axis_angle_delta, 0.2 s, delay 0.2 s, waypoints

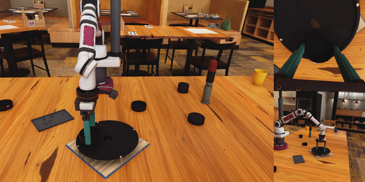R 501 -6 63, 1 0 -100, 99 -11 1, 72. Camera 1101 59 519, -89 13 -44, 13 99 4

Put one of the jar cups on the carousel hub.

position: -0.1 -0.3 -0.9; rotation: -0.14 -0.29 0.95 0.9; gripper: 6.2
